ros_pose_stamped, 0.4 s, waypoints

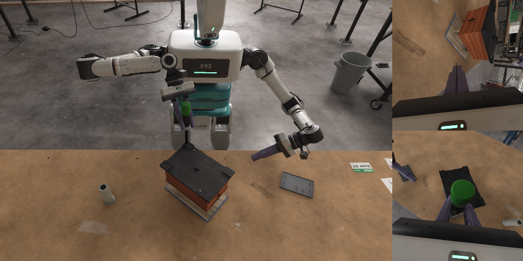R 402 -77 1074, 60 28 -75, 42 -91 0, 30. L 429 219 906, 1 -82 -58, 8 -58 81, 2. Base. Camera 1087 -64 1767, -69 2 -72, 1 100 2
right_pose: {position: {x: 0.4018, y: -0.0768, z: 1.0739}, orientation: {x: -0.914, y: -0.203, z: -0.344, w: 0.076}}
right_gripper: {position: 0.0295}
left_pose: {position: {x: 0.4287, y: 0.2185, z: 0.9056}, orientation: {x: 0.888, y: 0.039, z: -0.012, w: 0.459}}
left_gripper: {position: 0.0016}
base: {forward: 0.0000, left: 0.0000, turn_left: 0.000}

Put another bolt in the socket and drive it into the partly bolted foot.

right_pose: {position: {x: 0.4018, y: -0.0768, z: 1.0701}, orientation: {x: -0.915, y: -0.203, z: -0.342, w: 0.077}}
right_gripper: {position: 0.0005}
left_pose: {position: {x: 0.4213, y: 0.1797, z: 0.9258}, orientation: {x: 0.827, y: -0.183, z: 0.122, w: 0.517}}
left_gripper: {position: 0.0000}
base: {forward: 0.0000, left: -0.0001, turn_left: 0.000}
